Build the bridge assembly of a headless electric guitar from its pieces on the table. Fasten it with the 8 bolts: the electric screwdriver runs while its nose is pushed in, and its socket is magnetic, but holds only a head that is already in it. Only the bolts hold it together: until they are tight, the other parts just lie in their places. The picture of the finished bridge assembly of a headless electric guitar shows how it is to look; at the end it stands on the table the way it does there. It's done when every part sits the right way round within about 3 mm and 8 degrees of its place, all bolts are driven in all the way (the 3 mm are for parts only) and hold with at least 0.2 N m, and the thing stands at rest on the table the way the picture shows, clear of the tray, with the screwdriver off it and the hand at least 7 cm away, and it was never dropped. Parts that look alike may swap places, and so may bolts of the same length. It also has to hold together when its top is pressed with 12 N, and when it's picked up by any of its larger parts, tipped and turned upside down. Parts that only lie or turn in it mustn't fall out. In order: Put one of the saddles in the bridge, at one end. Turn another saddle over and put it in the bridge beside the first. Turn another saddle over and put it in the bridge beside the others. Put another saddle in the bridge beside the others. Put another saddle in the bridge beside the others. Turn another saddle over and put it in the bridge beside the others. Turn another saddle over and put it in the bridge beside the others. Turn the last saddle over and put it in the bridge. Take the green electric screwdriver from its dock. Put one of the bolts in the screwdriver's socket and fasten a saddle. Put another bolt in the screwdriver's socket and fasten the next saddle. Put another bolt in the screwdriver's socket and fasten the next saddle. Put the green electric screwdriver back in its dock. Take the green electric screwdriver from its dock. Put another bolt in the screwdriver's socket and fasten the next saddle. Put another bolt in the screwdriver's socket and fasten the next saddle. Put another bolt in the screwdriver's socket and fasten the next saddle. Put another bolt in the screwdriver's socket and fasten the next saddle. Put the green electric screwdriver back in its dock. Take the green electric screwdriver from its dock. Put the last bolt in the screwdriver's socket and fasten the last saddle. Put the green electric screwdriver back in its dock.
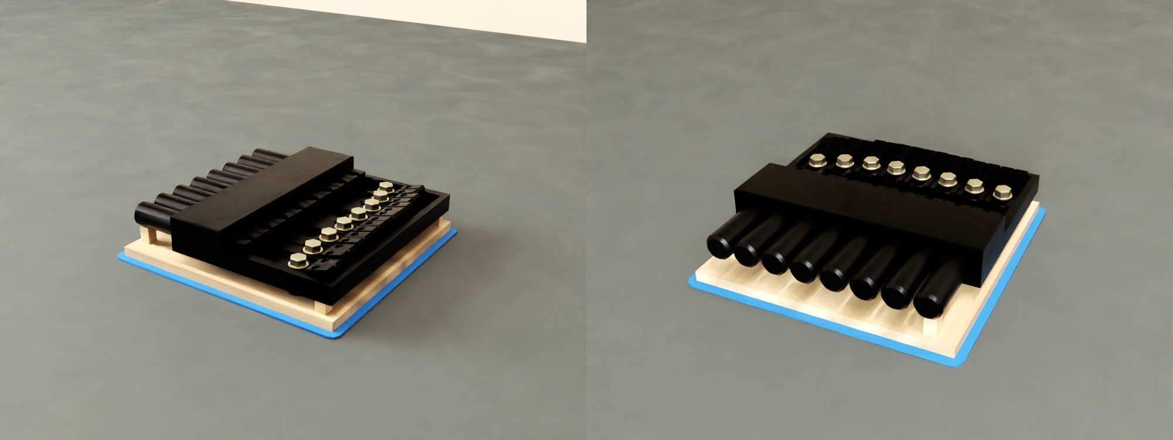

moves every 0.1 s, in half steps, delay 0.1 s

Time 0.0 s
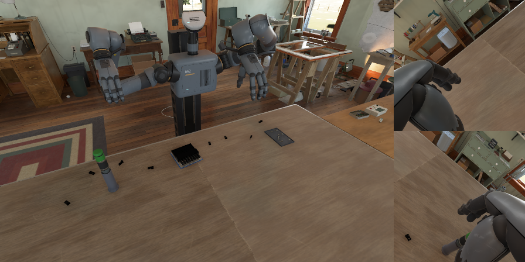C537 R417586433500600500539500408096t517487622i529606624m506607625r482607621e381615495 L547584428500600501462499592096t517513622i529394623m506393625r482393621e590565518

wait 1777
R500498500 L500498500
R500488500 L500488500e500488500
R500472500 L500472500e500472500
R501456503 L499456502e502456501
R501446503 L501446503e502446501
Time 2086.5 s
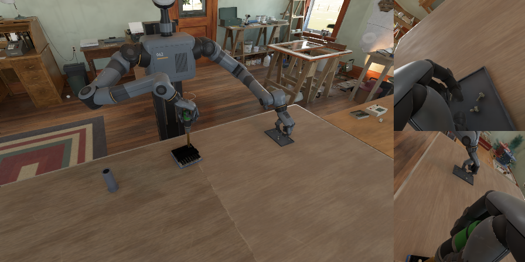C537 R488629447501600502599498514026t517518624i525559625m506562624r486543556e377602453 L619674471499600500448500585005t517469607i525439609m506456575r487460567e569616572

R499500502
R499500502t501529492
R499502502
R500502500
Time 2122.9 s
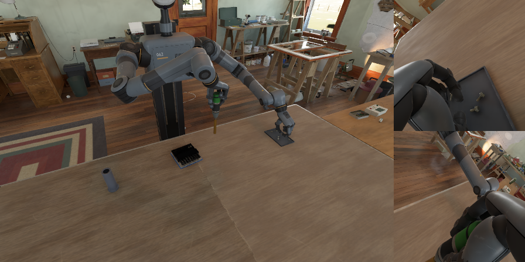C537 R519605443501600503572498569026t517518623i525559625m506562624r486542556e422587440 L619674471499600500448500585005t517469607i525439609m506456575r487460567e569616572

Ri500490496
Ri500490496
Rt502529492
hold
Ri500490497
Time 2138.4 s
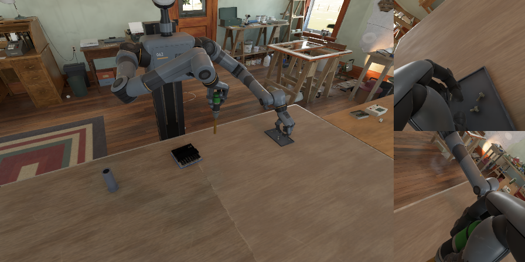C537 R519605443501600503572498569026t516518623i525559625m506562624r486542556e422587440 L619674471499600500448500585005t517469607i525439609m506456575r487460567e569616572

hold
Rt502529492i500489496
Ri500489496
Ri500489496
Ri500489496
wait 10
Rt501529492
hold
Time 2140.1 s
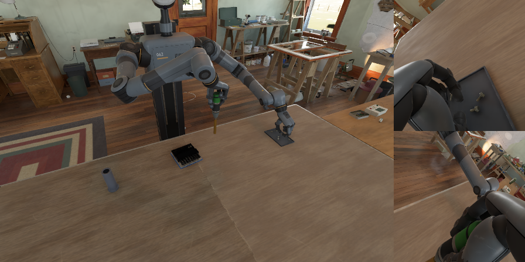C537 R519605443501600503572498569025t517518623i525559625m506562624r486542556e422587440 L619674471499600500448500585005t517469607i525439609m506456575r487460567e569616572

hold
Ri500490496
Rt502529492i500490496
hold
hold
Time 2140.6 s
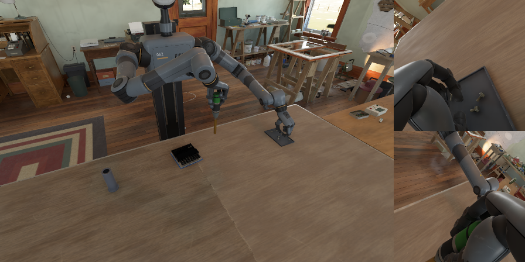C537 R519605443501600503572498569025t516518623i525559625m506562624r486542556e422587440 L619674471499600500448500585005t517469607i525439609m506456575r487460567e569616572

Ri500490497
Ri500490497
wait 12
L498502499
L496504498
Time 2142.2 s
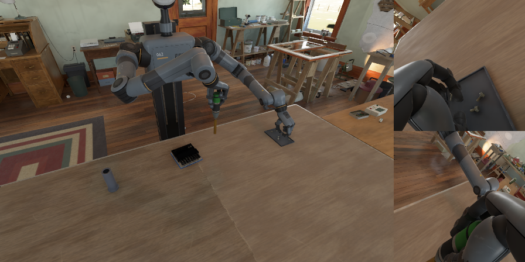C537 R519605443501600503572498569026t516518623i525559625m506562624r486542556e422587440 L619674471499600500448500585005t517469607i525439609m506456575r487460567e569616572

L494506499
L492508499
L492508499
L495508498500498500500
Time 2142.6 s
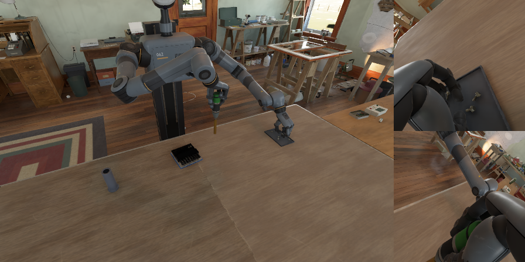C537 R519605443501600503572498569026t516518623i525559625m506562624r486542556e422587440 L618676470499600500448500585005t517469607i525439609m506456575r487460567e568616572

L496508498
L498508499
L498508499
L497508501
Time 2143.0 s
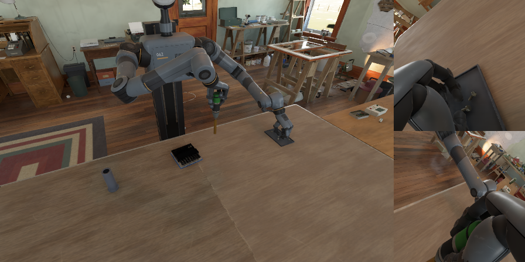C537 R519605443501600503572498569026t516518623i525559625m506562624r486542556e422587440 L617678470499600500447500585005t517469607i525439609m506456575r487460567e567618571

L499506502
L499506502
hold
L498504499
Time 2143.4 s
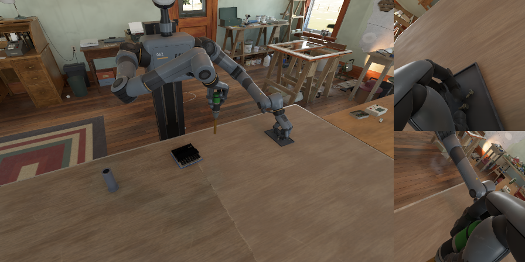C537 R519605443501600503572498569026t516518623i525559625m506562624r486542556e422587440 L617679470499600500447500585005t517469607i525439609m506456575r487460567e567618571

hold
L500502500
L500500500
hold
Rt503529492 Lt500500501i500500501
hold
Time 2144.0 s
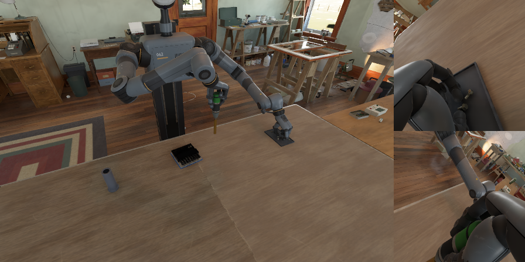C537 R519605443501600503572498569026t516518623i525559625m506562624r486542556e422587440 L617679470499600500447500585005t518468607i525439608m506456575r487460567e567618570

Ri500489496
Rt502529492i500489496
Ri500489496 Lt499500500
Ri500489496 Li500499500
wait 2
Li500501500
Lt500496500i499505500
hold
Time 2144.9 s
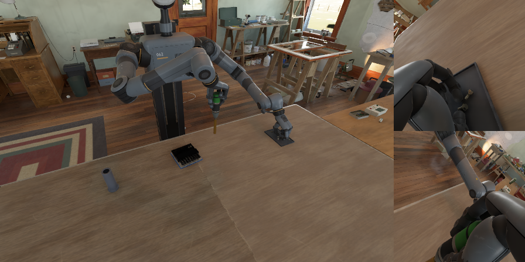C537 R519605443501600503572498569025t517518623i525559625m506562624r486542556e422587440 L617679470499600500447500585005t517468607i525439609m506456575r487460567e567618570

Li500505500
Lt500497500i499505500
Lt500497500i499505500
Li499505500
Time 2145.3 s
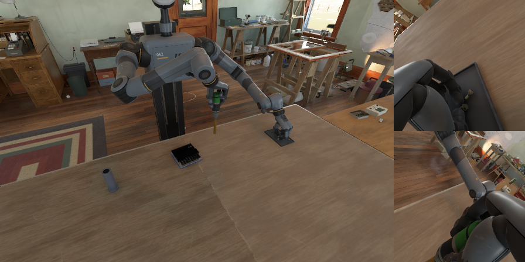C537 R519605443501600503572498569025t517518623i525559625m506562624r486542556e422587440 L617679470499600500447500585000t517464607i525445609m506456575r487460567e567618570

Lt501497500
Lt501500499i500501499
Lt501497498i500503497m500500498r500500498
Rt501529492 Lt501495497i500505496m500500497r500500497
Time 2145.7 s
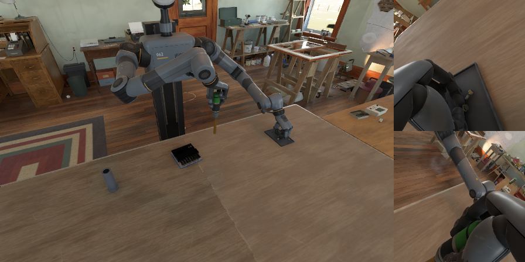C537 R519605443501600503572498569025t517518623i525559625m506562624r486542556e422587440 L617679470499600500447500585000t517462608i524448609m506456575r487460567e567618570

Li500506496
Li500506497m500500497r500500497
Ri500490496 Lt501498500i500503498m500500497r500500497
Rt502529492i500490496 Lm500500497r500500497
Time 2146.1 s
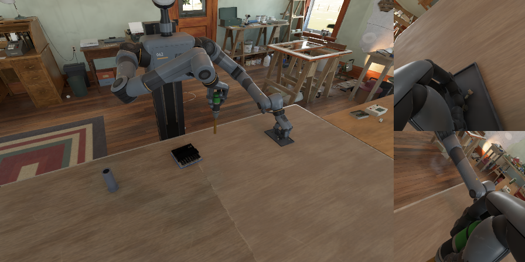C537 R519605443501600503572498569025t516518623i525559625m506562624r486542556e422587440 L617679470499600500447500585000t517461606i524449608m506456572r487460564e567618570

Lm500500497r500499498
hold
Ri500490497
Ri500490497
